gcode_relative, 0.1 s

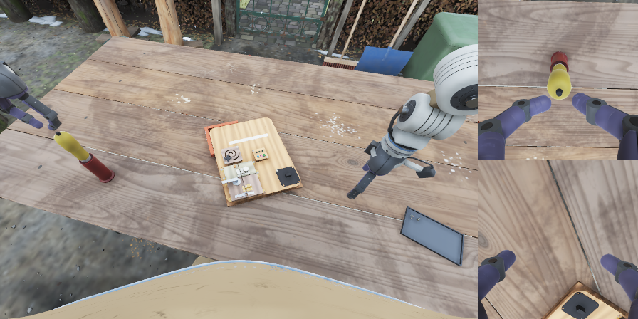R 337 -323 117, -1 0 -100, -77 64 0, 90, tips 0 -53 146, 0 53 147. L 407 442 256, 0 0 -100, 19 98 0, 21, tips 0 22 143, 0 -15 141. Base. Head 0 57. Camera 91 0 601, 54 0 -84, 0 -100 0

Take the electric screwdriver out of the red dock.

T1 G91 G1 X0.0 Y0.0 Z0.0 A0.0 B0.0 C0.0 S90.1
T2 G91 G1 X1.4 Y0.1 Z-13.6 A0.0 B0.0 C0.0 S43.2
T2 M100 (thumb) 0.0 13.0 3.9
T2 M100 (index) 0.0 -18.3 6.5
